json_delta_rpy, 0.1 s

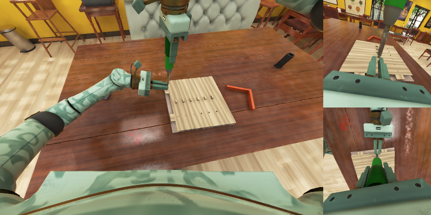R 516 -29 267, -1 0 -100, 97 26 -1, 37. L 516 -18 109, 0 -98 -21, -100 0 0, 8. Base. Head 0 60. Camera 176 0 498, 50 0 -87, 0 -100 0

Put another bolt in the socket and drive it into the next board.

{"right": {"position": {"x": -3.1, "y": -4.0, "z": 4.6}, "rotation": {"roll": 0.0, "pitch": 0.0, "yaw": -1.5}, "grip": 0.18}}
